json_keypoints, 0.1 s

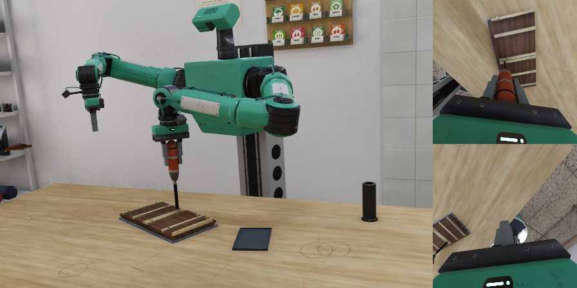R 520 -291 273, 0 0 -100, -41 -91 0, 0. L 518 172 193, 0 0 -100, 90 -43 1, 34. Base. Camera 1435 1323 528, -68 -70 -19, -70 71 -8
{"right": {"points": [520.0, -290.9, 392.9, 523.6, -282.1, 272.8, 515.4, -300.3, 272.9]}, "left": {"points": [517.5, 172.8, 313.3, 542.4, 160.8, 193.5, 493.7, 183.9, 193.2]}, "base": [0.0, 0.0, 0.000]}

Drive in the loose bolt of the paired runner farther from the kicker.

{"right": {"points": [520.3, -290.9, 392.7, 523.9, -282.0, 272.7, 515.6, -300.2, 272.8]}, "left": {"points": [517.2, 172.8, 310.0, 526.9, 168.2, 190.1, 508.7, 176.9, 190.0]}}
